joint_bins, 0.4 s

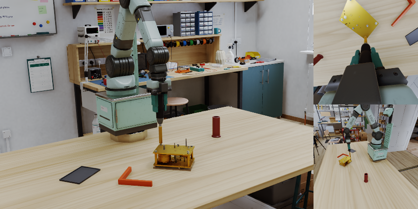R joints 2 23 -1 122 1 35 -4, 390 -51 236, 0 0 -100, 0 -100 0, 33. Camera 1736 -913 624, -82 52 -23, 54 84 -4

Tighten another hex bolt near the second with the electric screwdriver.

123 140 129 90 128 154 134 0
